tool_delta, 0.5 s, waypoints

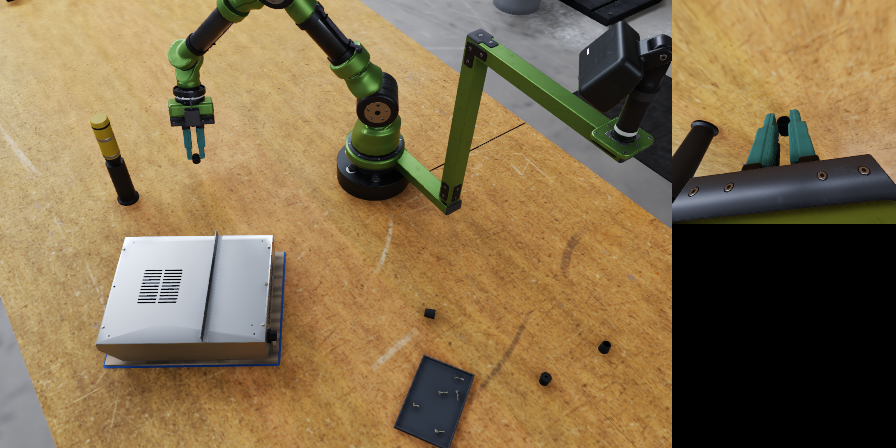R -327 944 1042, -2 94 -34, 97 11 24, 17. Camera 997, 0 75 66, 100 1 0

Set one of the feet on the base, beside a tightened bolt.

R342488502530511443483
